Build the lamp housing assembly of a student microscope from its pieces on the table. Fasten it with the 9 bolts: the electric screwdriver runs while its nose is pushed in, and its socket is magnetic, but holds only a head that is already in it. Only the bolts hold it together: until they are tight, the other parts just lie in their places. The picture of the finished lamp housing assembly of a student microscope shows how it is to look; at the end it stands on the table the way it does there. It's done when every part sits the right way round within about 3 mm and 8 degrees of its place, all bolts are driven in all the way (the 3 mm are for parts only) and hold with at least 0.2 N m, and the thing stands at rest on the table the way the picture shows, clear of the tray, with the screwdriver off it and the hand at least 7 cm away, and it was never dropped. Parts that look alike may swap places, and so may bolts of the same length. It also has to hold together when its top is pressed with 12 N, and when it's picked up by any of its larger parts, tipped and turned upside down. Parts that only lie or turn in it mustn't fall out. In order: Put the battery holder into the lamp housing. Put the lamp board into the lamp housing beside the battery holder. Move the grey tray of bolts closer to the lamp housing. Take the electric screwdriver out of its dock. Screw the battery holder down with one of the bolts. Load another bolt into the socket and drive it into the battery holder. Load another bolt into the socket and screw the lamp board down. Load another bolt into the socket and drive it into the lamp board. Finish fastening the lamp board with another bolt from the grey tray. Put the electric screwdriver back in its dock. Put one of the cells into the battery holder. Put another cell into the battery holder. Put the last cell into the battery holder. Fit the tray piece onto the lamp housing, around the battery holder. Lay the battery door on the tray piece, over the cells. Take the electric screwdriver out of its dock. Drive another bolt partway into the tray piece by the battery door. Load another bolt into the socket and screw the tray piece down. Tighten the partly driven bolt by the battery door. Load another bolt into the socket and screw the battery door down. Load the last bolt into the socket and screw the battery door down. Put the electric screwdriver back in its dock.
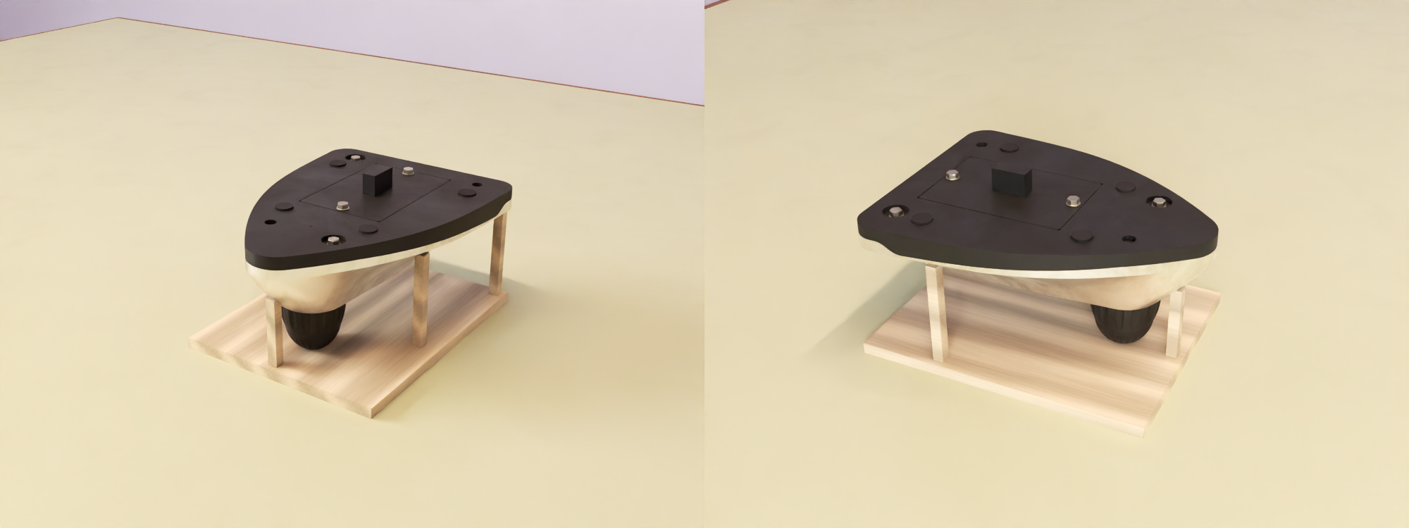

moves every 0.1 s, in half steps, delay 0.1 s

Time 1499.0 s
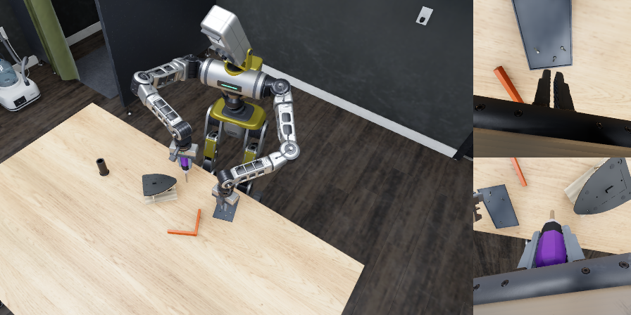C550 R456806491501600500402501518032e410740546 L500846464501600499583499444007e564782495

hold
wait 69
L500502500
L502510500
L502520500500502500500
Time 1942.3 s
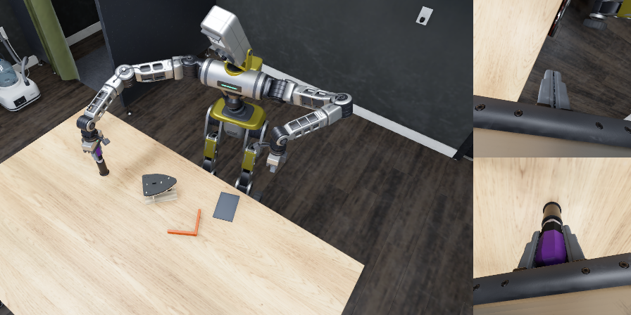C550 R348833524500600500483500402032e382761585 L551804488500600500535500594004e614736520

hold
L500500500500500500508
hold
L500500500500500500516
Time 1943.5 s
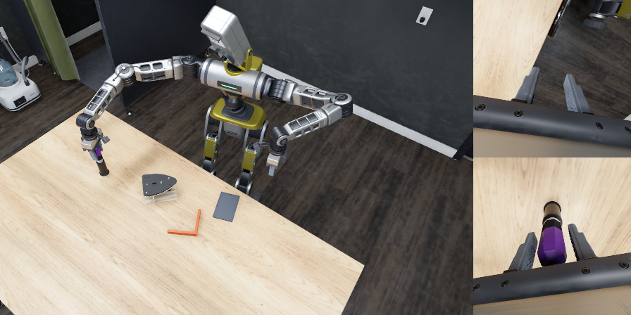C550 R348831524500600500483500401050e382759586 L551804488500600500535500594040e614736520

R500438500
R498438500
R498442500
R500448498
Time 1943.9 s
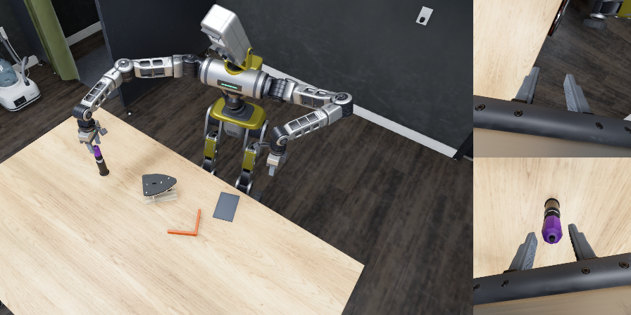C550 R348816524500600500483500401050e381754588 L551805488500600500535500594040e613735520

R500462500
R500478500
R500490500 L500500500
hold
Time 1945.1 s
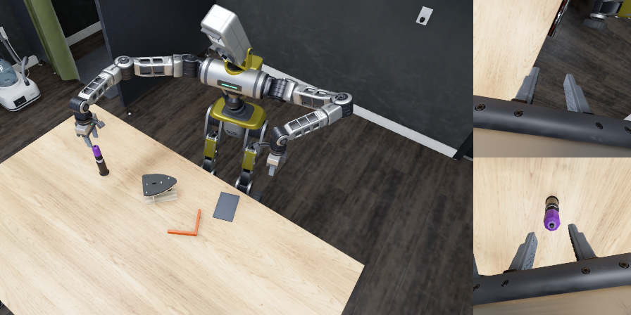C550 R348807523500600500483500401050e381751588 L551804488500600500535500594040e614736520

done
